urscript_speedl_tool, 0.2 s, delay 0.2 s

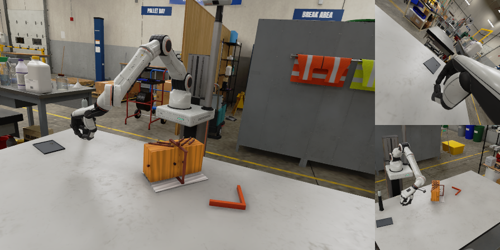R -455 400 936, -13 98 14, -91 -18 37, 0, tips 25 55 154, 26 77 156, 9 62 100, -14 58 89, -30 56 81. Base. Camera 503, 3 30 95, 100 -10 0

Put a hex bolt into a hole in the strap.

speedl(in_tool([-0.015, -0.192, -0.116, -0.11, -0.16, -0.66]), a=5)
rq_move(254)
set_thumb([0.000, 0.000, 0.000])
set_index([0.000, 0.000, 0.000])
set_middle([0.000, 0.000, 0.000])
set_ring([0.000, 0.000, 0.000])
set_little([0.000, 0.000, 0.000])
set_base([0.000, 0.000, 0.00])
